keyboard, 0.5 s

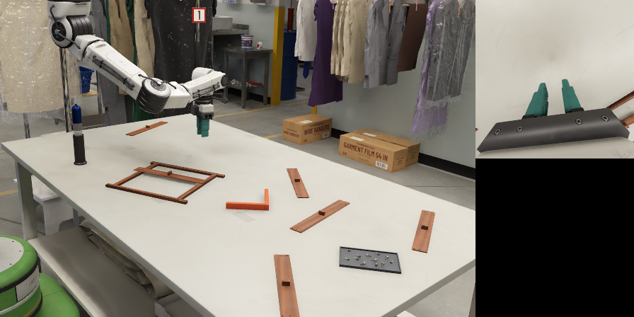R -127 559 1996, -1 100 0, 49 1 -87, 30. Base. Camera 644, 1 32 95, 100 -3 0

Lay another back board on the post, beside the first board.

> a25 r6 w107 e15
